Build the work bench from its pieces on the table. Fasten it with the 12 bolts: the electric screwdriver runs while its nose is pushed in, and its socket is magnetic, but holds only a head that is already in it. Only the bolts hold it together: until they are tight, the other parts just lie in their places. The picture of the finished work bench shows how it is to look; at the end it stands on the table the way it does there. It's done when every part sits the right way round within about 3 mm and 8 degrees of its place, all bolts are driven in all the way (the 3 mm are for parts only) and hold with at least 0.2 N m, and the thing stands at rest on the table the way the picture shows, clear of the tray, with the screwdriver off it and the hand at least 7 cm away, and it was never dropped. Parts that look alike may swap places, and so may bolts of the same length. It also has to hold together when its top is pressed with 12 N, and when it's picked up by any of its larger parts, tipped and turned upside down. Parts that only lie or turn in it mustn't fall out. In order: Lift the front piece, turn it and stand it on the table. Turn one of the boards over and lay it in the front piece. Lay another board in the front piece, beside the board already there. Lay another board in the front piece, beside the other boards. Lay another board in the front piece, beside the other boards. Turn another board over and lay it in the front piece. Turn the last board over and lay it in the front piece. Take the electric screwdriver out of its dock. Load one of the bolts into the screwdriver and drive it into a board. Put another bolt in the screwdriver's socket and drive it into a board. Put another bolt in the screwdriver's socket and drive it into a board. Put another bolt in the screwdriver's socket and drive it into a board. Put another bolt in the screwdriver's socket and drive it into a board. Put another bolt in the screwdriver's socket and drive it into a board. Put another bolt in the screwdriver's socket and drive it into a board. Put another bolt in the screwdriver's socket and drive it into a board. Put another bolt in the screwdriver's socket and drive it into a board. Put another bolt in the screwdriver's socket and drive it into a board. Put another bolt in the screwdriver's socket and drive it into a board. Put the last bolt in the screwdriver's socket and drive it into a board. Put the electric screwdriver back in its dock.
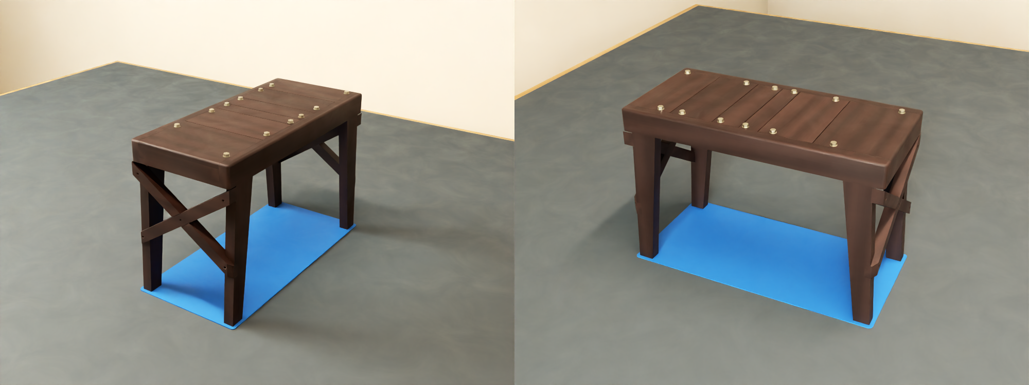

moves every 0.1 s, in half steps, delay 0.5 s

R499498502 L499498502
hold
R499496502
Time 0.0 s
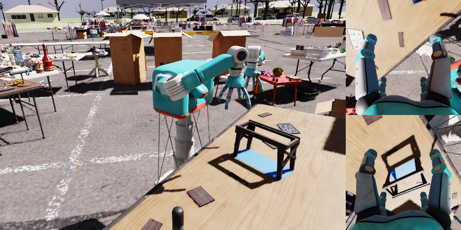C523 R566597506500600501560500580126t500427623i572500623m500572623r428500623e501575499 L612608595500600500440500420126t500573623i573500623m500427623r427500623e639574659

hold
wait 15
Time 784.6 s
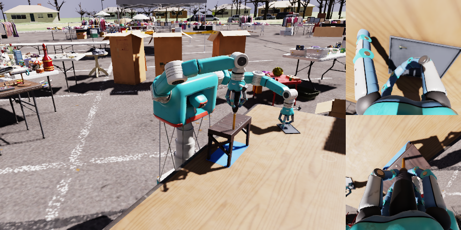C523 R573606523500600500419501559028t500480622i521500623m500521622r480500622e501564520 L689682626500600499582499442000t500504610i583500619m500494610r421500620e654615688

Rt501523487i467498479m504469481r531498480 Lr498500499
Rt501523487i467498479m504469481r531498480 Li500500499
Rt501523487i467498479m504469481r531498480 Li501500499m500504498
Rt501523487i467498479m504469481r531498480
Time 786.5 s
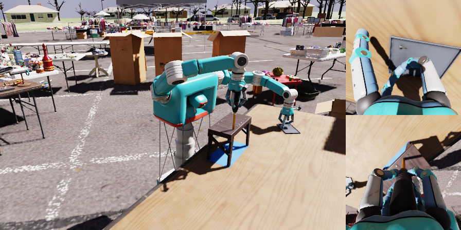C523 R573606523500600500419501559028t500480622i521500623m500521622r480500622e501564520 L689682626500600499582499442000t500504611i584500617m500495611r416500617e654615688

Rt501523487i467498479m504469481r531498480
Rt501523487i467498479m504469481r531498480
Rt501523487i467498479m504469481r531498480
Rt501523487i467498479m504469481r531498480
Rt501523487i467498479m504469481r531498480
Rt501523487i467498479m504469481r531498480
Rt501523487i467498479m504469481r531498480
Rt501523487i467498479m504469480r531498480
Rt501523487i467498479m504469480r531498480
Rt501523487i467498479m504469481r531498480
Rt501523487i467498479m504469481r531498480
Rt501523487i467498479m504469481r531498480 L499494502
Rt501523487i467498479m504469480r531498480 L497488500
Rt501523487i467498479m504469480r531498480 L494480498
Rt501523487i467498479m504469481r531498480 L486470495500502500500
Rt501523487i467498479m504469481r531498480 L475460490
R497502500t501523487i467498479m504469481r531498480 L462450485499502502500
R497498500t501523487i467498479m504469480r531498480 L451446479496504505500
R500494500t501523487i467498479m504469480r531498480 L442444475495506506500
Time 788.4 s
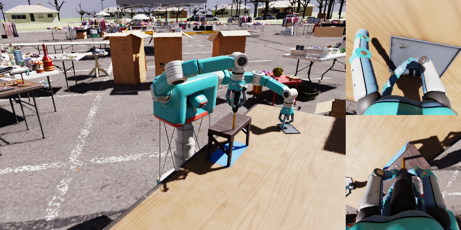C523 R573606523500600500419500559028t500480622i521500623m500521622r480500622e501564520 L689680625500600499582499442000t500504611i584500617m500495611r416500617e654614688

R500490500i467498478m504469480r531498479 L437444471494506508500
R499484502t501523486i467498478m504469480r531498479 L432444471490506510500
R499476504501500498500t501524486i467498478m504469480r531498479 L430444471486504512500e499478504
R501470508t501524486i467498478m504469480r531498479 L430444474485504517500
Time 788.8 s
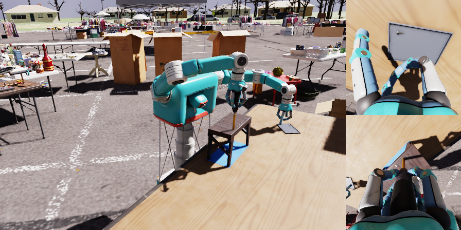C523 R572605523500600500419500559028t500480622i521500623m500521622r480500622e501564520 L681671622499600498580500440000t500504611i584500617m500495611r416500617e654610690

R505472516504500495500t501523486i467498478m504469480r531498479 L433444473481506519500
R513472529509500491500t501523486i467498478m504469480r531498479 L434444472478506521500
R520470547513500485500t501523486i467498478m504469480r531498479 L433444473475506524500
R530468564517500480500t501524486i467498478m504469480r531498479 L434446472472506529500
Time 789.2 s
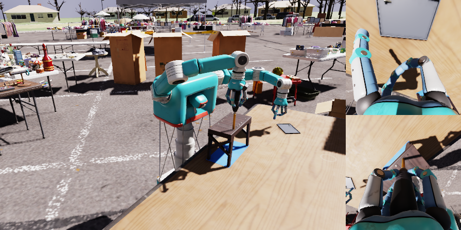C523 R573603523500600500419500559028t500479622i521500623m500521622r480500622e501564520 L667659615492599491578501437000t500504611i584500617m500495611r416500617e654605691

R537466574522500476500t501524486i467498478m504469480r531498479e504494505 L436446473468506531500
R543466581524500473500t501523486i467498478m504469480r531498479 L436448473465504534500
R544466586526500472500t501523486i467498478m504469480r531498479 L434448475461504536500
R542466588527500473500t501523486i467498478m504469480r531498479 L437450474460504538500
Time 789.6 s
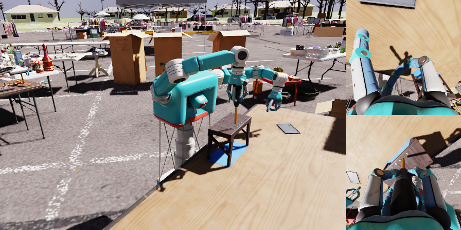C523 R576598529507600506419502559028t500479622i521500623m500521622r480500622e502563522 L652647608477594476575502434000t500504611i584500617m500495611r416500617e653603692

R544466586527500473500t501524486i467498478m504469480r531498479 L446454478463504535500
R542470582524500473500t501524486i467498478m504469480r531498479 L454462481468502531500
R541478577522500476500t501523486i467498478m504469480r531498479 L465470487475502524500
R541490569519500481500t501523486i467498478m504469480r531498480 L478480494484502515500
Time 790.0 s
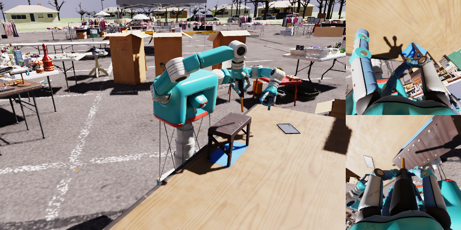C523 R585591546525594524420506559028t500479622i521500623m500521622r480500622e503562522 L637636601454577455572502430000t500504611i584500617m500495611r416500617e652605697

R539504558512500487500t501523486i467498478m504469480r531498480 L488490496491500509500
R536518549507500490500t501524486i467498478m504469480r531498480e526504512
R532524538i467498478m504469480r531498480 L496496502
R526524529t501523486i467498478m504469480r531498480
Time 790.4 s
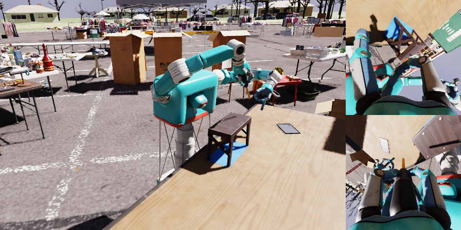C523 R595586565541582540421510561028t500480622i521500623m500521622r480500622e507564523 L627627596439552440570501429000t500504611i584500617m500495611r416500617e652611699

R519520521t501523486i467498478m504469480r531498480 L499496502
R512512514t501523486i467498478m504469480r531498480
R504504508t501524486i467498478m504469480r531498480
Rt501524486i467498478m504469480r531498480
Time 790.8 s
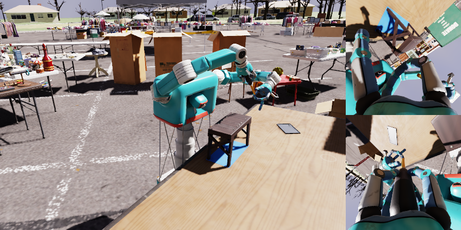C523 R603590576547576545422511562028t500480622i521500623m500521622r480500622e513565525 L626626596437547438570501429000t500504611i584500617m500495611r416500617e652613700

Rt501523486i467498478m504469480r531498480
Rt501523486i467498478m504469480r531498480
Rt501523486i467498478m504469480r531498480
Rt501524486i467498478m504469480r531498480
